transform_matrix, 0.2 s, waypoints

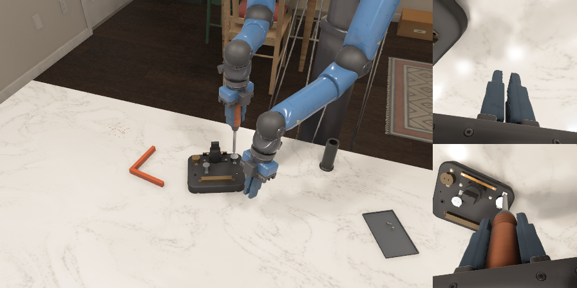R 440 17 950, 0 0 -100, -100 6 0, 32. L 541 192 839, 26 0 -97, 0 100 0, 9. Base. Camera 1082 658 1674, -49 -55 -68, -75 66 0
right matrix: -0.058 -0.998 0.001 0.440 -0.998 0.058 -0.001 0.017 0.001 -0.001 -1.000 0.950; gripper: 0.032
left matrix: -0.966 0.002 0.257 0.541 0.004 1.000 0.004 0.192 -0.257 0.005 -0.966 0.839; gripper: 0.009
base: 0.000 0.000 0.000

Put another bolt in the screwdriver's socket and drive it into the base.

right matrix: -0.058 -0.998 0.002 0.440 -0.998 0.058 -0.001 0.017 0.001 -0.002 -1.000 0.951; gripper: 0.000
left matrix: -0.966 0.003 0.257 0.541 0.004 1.000 0.004 0.192 -0.257 0.005 -0.966 0.839; gripper: 0.010
